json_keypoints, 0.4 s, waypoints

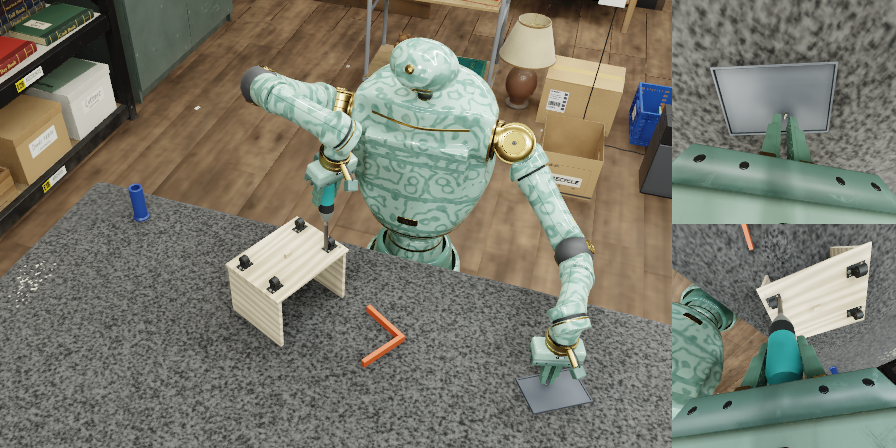R 460 -144 1096, -12 -21 -97, 86 -51 0, 37. L 544 442 784, 0 0 -100, 29 -96 0, 10. Base. Camera 1602 268 2087, -71 -24 -66, -33 94 2
{"right": {"points": [474.4, -119.1, 1212.6, 435.5, -129.4, 1096.1, 484.2, -158.2, 1096.1]}, "left": {"points": [544.3, 441.4, 904.2, 548.4, 427.6, 784.2, 539.8, 455.8, 784.3]}, "base": [0.0, 0.0, 0.000]}

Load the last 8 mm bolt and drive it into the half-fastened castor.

{"right": {"points": [474.3, -118.9, 1213.6, 450.7, -138.6, 1097.2, 468.0, -148.8, 1097.1]}, "left": {"points": [540.0, 440.6, 905.3, 544.0, 426.6, 785.2, 535.3, 455.1, 785.3]}, "base": [0.2, 0.2, 0.000]}
